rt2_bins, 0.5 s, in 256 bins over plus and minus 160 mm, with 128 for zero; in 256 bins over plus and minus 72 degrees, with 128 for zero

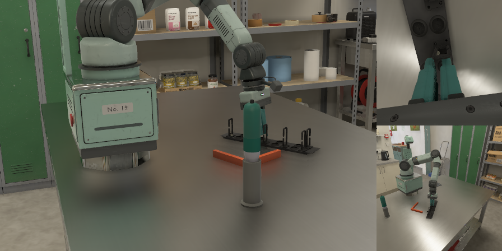R 430 -28 40, 9 -14 -99, -84 -54 0, 11. Camera -204 -1332 449, 29 92 -26, 95 -31 -3

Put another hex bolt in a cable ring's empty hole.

0 99 164 169 124 136 140 225
